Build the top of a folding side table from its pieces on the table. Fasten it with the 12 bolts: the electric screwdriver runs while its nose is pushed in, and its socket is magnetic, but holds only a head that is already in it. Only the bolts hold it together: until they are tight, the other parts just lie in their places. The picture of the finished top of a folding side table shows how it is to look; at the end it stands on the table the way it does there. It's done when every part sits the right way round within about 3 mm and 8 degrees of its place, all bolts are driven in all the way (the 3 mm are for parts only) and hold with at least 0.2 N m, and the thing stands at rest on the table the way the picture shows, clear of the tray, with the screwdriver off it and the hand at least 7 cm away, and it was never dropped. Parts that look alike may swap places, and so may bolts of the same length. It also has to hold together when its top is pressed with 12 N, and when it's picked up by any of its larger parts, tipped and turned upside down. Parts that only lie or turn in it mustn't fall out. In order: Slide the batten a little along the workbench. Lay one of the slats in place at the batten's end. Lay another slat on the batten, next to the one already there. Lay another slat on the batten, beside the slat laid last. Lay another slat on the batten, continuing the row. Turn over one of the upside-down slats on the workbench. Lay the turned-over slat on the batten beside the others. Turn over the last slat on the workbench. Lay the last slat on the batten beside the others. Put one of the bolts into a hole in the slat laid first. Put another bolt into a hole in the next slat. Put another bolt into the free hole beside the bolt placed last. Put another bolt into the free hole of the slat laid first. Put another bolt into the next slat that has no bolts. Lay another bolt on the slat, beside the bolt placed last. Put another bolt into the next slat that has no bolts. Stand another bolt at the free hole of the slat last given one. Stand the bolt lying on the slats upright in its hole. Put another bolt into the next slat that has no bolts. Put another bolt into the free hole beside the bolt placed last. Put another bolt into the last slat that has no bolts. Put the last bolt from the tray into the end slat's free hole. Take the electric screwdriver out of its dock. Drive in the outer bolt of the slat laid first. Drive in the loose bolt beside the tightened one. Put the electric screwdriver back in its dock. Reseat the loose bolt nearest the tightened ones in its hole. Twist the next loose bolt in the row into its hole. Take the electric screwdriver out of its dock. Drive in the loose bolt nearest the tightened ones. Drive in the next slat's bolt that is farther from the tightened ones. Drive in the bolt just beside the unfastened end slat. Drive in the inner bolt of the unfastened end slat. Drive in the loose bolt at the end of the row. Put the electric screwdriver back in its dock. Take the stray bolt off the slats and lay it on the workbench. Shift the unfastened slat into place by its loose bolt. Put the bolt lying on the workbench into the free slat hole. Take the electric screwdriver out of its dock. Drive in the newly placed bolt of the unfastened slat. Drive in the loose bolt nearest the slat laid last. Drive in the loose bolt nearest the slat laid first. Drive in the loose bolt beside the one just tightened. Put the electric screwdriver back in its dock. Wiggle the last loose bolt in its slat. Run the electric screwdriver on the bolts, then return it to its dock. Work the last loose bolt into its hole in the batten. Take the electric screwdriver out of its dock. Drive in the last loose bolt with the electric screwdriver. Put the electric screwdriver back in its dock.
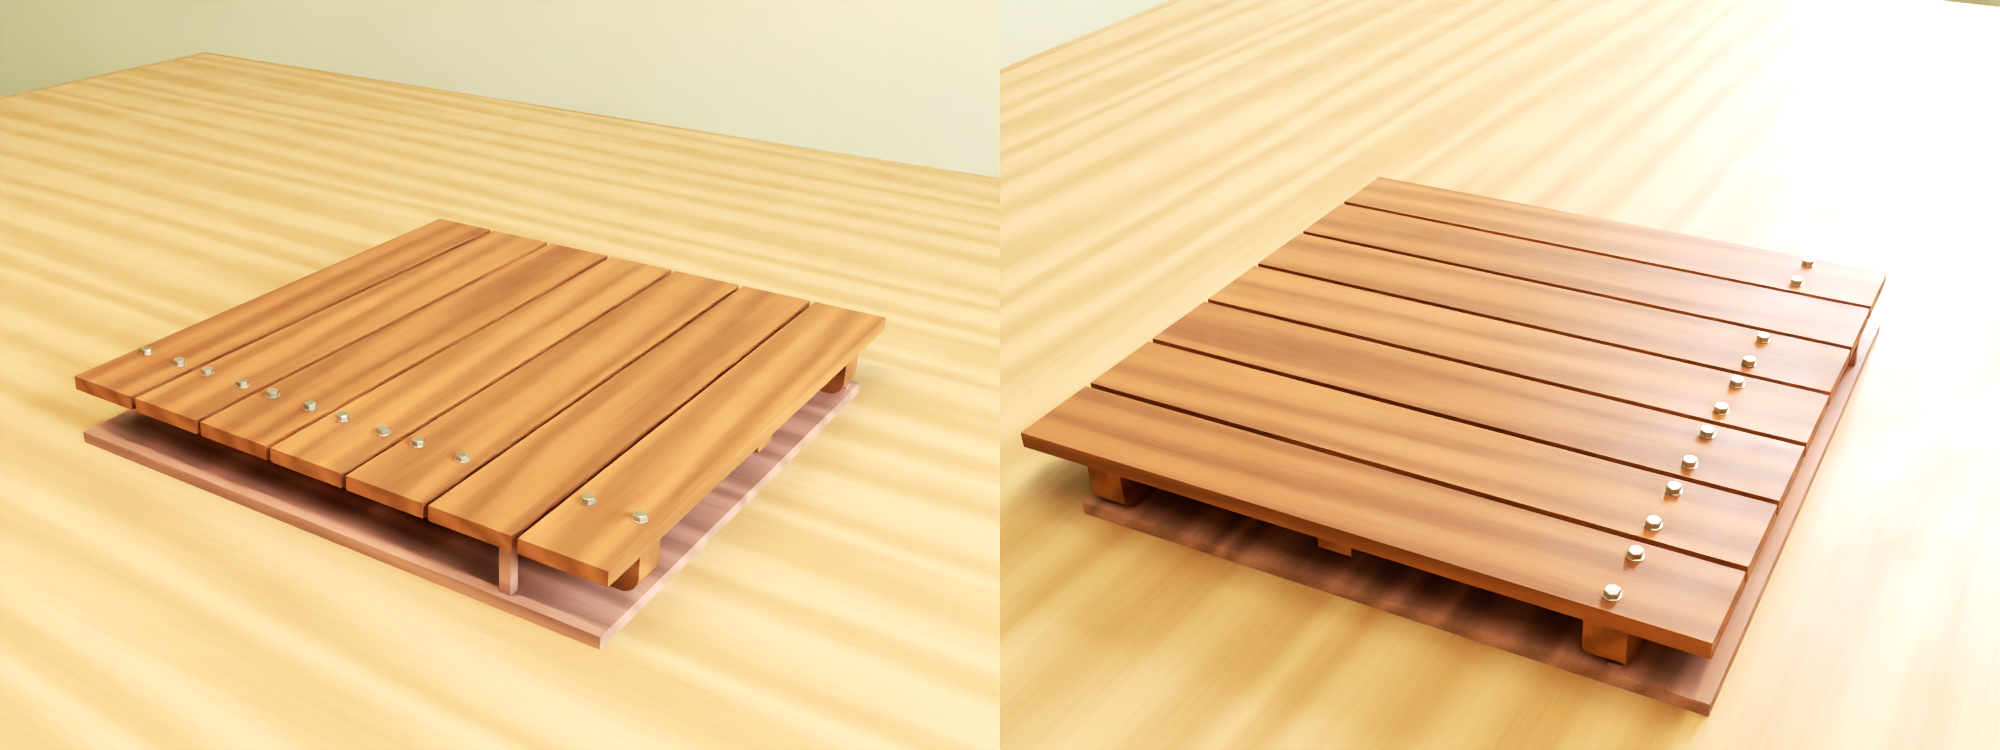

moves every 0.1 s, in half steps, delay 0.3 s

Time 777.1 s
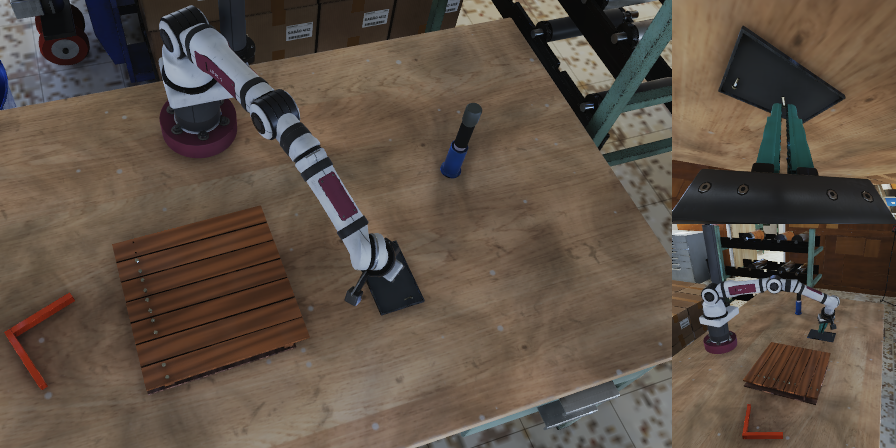C558 R555792408525589539417499555006

R492514522502474500500
R494512513500484500500
R497512507500492500500
R500508502
R500506502
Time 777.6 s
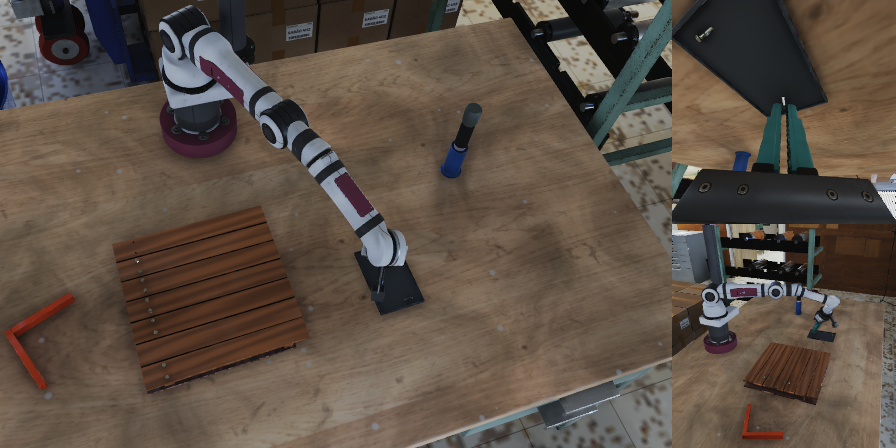C558 R552795417509588547402498522006

R500504500
hold
hold
hold
hold
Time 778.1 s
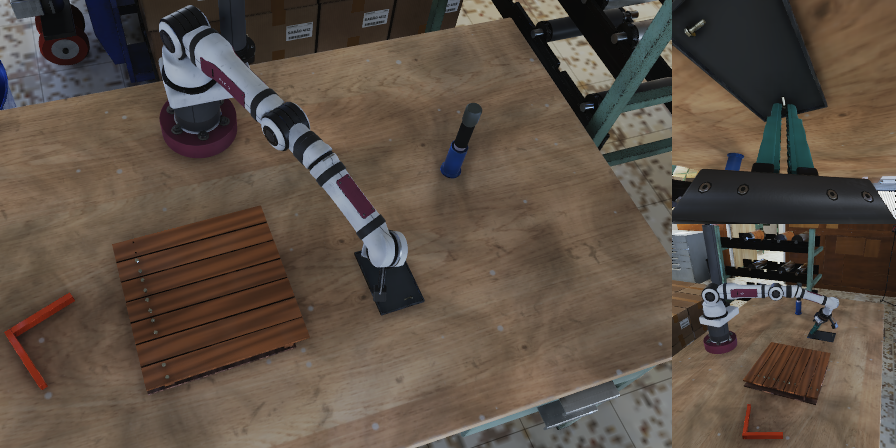C558 R552797417508588547402499520006

R500500500500500500515
R500500500500500500504
hold
hold
hold
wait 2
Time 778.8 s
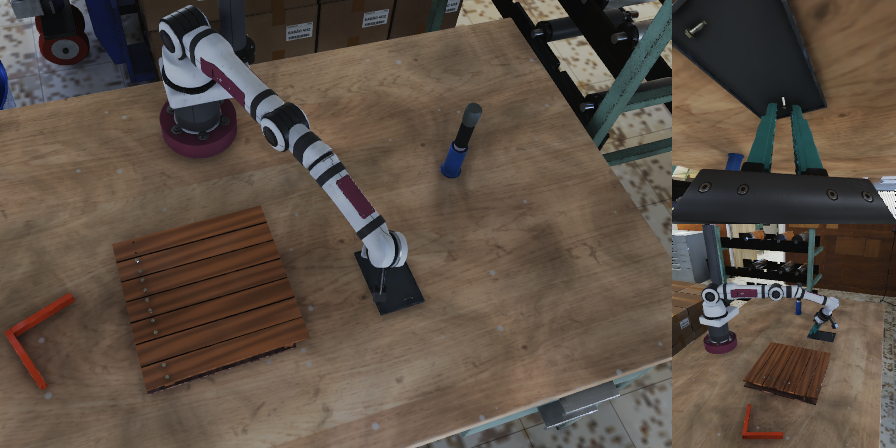C558 R552797417508588547402499520010

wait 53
R500496500
R500492500
R498486498497500505500
R493482497494502509504
R487482496489504516500
R479486496482506526503
R466492492476506535500
